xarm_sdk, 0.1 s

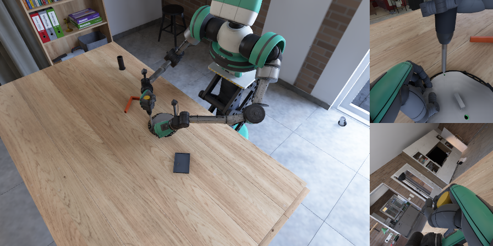R 561 -35 977, -11 99 11, 99 10 9, 0, tips 35 64 103, 20 38 68, 6 36 67, -9 32 62, -22 32 60. L 556 -42 777, -20 -46 -87, -91 41 0, 3, tips 18 -34 106, 18 -61 108, 6 -43 74, -10 -40 66, -22 -39 60. Base. Camera 1036 639 1774, -46 -47 -75, -72 69 1
right.set_servo_cartesian([560.9, -35.0, 977.1, 38.1, -81.7, -122.2])
right.set_gripper_position(0)
right.move_thumb(35.1, 63.7, 102.8)
right.move_index(20.1, 37.6, 67.6)
right.move_middle(5.5, 36.4, 67.2)
right.move_ring(-9.0, 32.4, 62.3)
right.move_little(-22.1, 31.6, 59.8)
left.set_servo_cartesian([556.4, -42.0, 777.2, -179.8, -29.9, -114.5])
left.set_gripper_position(25)
left.move_thumb(17.8, -33.9, 106.3)
left.move_index(18.3, -60.5, 108.0)
left.move_middle(6.1, -43.0, 74.0)
left.move_ring(-10.4, -40.3, 65.8)
left.move_little(-21.6, -38.7, 60.0)
base.move(0.0, 0.0, 0.0)

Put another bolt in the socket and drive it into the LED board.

right.set_servo_cartesian([559.8, -36.4, 975.6, 39.7, -81.9, -123.8])
right.move_thumb(34.4, 65.1, 102.0)
right.move_index(20.9, 44.6, 56.7)
right.move_middle(5.4, 43.6, 59.5)
right.move_ring(-11.0, 44.4, 55.4)
right.move_little(-20.9, 42.5, 49.6)
left.set_servo_cartesian([556.2, -42.0, 777.4, -179.8, -29.9, -114.5])
left.set_gripper_position(23)
left.move_thumb(17.9, -34.0, 106.3)
left.move_index(18.2, -60.6, 108.1)
left.move_middle(5.8, -43.4, 73.9)
left.move_ring(-10.4, -40.2, 65.8)
left.move_little(-21.5, -38.7, 59.9)
